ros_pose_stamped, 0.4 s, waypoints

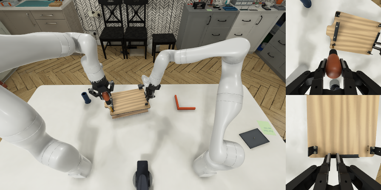R 484 -40 870, -7 25 -97, 97 25 0, 14. L 373 204 1025, 2 -6 -100, 42 -90 6, 34. Camera -84 -1 1581, 63 -1 -77, -1 -100 0
right_pose: {position: {x: 0.4841, y: -0.0398, z: 0.8704}, orientation: {x: -0.606, y: -0.785, z: -0.079, w: 0.103}}
right_gripper: {position: 0.0142}
left_pose: {position: {x: 0.3729, y: 0.2035, z: 1.0245}, orientation: {x: 0.976, y: 0.217, z: 0.002, w: 0.029}}
left_gripper: {position: 0.0343}

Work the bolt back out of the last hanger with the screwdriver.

right_pose: {position: {x: 0.4838, y: -0.0404, z: 0.8688}, orientation: {x: -0.606, y: -0.785, z: -0.078, w: 0.102}}
left_pose: {position: {x: 0.3735, y: 0.2028, z: 1.0292}, orientation: {x: 0.975, y: 0.217, z: 0.014, w: 0.052}}
left_gripper: {position: 0.0000}
